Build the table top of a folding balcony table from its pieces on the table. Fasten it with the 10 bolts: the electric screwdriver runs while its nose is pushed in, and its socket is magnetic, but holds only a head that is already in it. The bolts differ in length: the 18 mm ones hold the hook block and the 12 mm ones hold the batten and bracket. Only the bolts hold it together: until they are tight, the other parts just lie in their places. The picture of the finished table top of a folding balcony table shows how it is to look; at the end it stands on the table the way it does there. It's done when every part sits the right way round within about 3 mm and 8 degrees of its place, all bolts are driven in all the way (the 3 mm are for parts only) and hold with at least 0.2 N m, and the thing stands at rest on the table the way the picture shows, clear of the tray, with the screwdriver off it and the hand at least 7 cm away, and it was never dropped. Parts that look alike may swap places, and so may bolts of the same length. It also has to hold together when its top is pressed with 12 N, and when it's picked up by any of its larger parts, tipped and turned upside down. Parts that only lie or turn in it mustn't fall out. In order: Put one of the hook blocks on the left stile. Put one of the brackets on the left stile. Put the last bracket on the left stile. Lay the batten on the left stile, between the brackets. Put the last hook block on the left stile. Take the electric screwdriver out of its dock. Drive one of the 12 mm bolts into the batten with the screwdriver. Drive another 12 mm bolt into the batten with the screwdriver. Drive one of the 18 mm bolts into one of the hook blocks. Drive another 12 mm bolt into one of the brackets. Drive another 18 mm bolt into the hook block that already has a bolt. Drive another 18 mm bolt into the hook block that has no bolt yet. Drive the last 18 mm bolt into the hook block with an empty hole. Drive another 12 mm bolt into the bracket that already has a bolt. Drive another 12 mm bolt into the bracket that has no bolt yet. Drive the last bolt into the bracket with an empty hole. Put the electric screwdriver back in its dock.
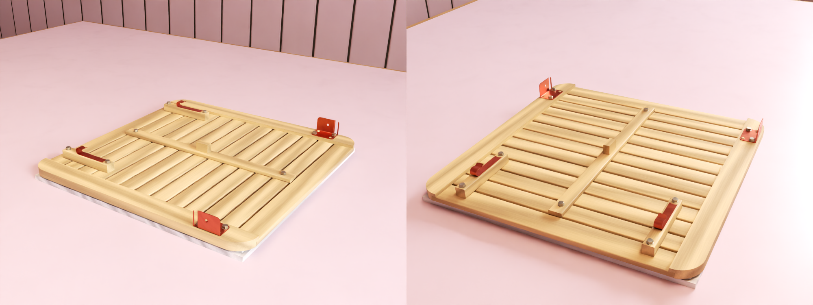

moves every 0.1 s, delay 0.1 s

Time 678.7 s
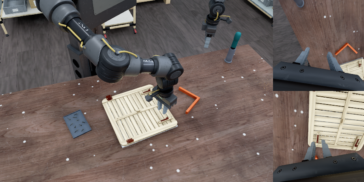C548 R532724422500600500428500569022e481633401 L601698520499600499479499402059e599605574

R475481491500465500500e486469479 L550483524500488499500
R474484490500466500500 L550484525500487500500e498489510
R473487491500466501500 L549485524501487500500e498485503
R474488492501466501500 L549485523500486500500
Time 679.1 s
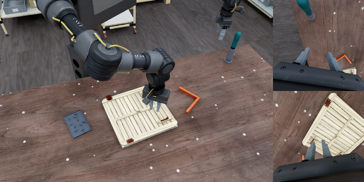C548 R521716418501600500403501524022e473620391 L623691531499600499498499400059e598600582

R472490492501466501500 L549487523500485499500
R472487490500466500500 L551487524500485499500
R471489491500466500500 L549492524501485499500
R471490491500466500500 L545497523501486500500
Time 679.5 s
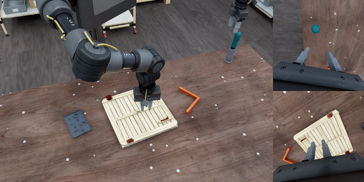C548 R510712415501600500402500478022e465616385 L642686540500600499518499402059e598599579

R469490490500466501500e476484487 L537504518501489499500
R467490488500467501500 L527510513500492499500
R465490487500468500500e468489485 L515515507500495499500
R463492488500471500500 L505518504
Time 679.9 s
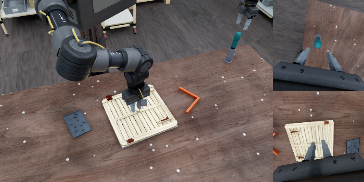C548 R498709410500600500421500438022e454610379 L653689546500600499530499404059e599602570

R466490489500476500500 L501514501
R471490490500482501500 L500509500
R477494493500490501500
R483496495500495501500
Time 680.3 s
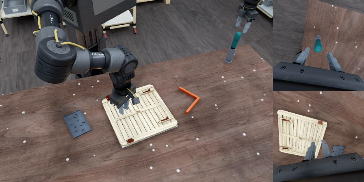C548 R487706407500600499439500421022e445608376 L654693546500600499530499405059e600605570

R490497497
hold
hold
hold
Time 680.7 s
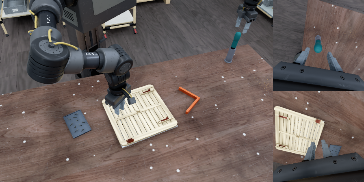C548 R484705406500600500441499419022e440607375 L654694546500600499530499405059e600605570

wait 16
L499503500
L499507500
L498513500
L499517500500499500500
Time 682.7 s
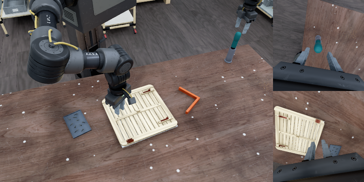C548 R484705406500600500441499419022e440607375 L653695546500600499530499405059e600607570

L499522500
L500526500
L500528500
L500527500
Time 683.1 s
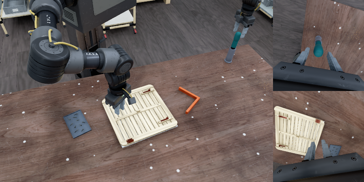C548 R484705406500600500441499419022e440607375 L653703546500600499531499405059e600611569

L501523500
L501519500
L500516500
L500513500
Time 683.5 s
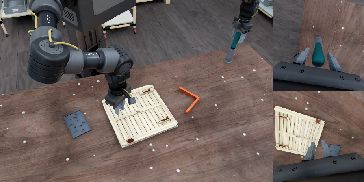C548 R484705406500600500441499419022e440607375 L653713546500600499531499405059e599619565

L500510500
L500506500
L499504500
L500502500
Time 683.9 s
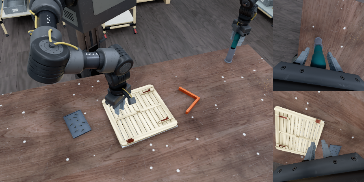C548 R484705406500600500441499419022e440607375 L653716546500600499531499405059e599621564

L500501500
hold
hold
L500500500500500500460
L500500500500500500460
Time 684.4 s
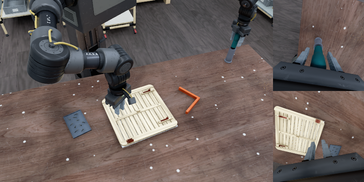C548 R484705406500600500441499419022e440607375 L653717546500600499531499405059e599621563

L500500500500500500460
L500499500500500500460
L500499500500500500465
hold
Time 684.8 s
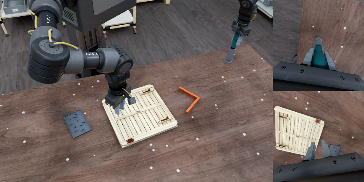C548 R484705406500600500441499419022e440607375 L653717546500600499531499405035e599621563

hold
hold
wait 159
L500496499
L500490499
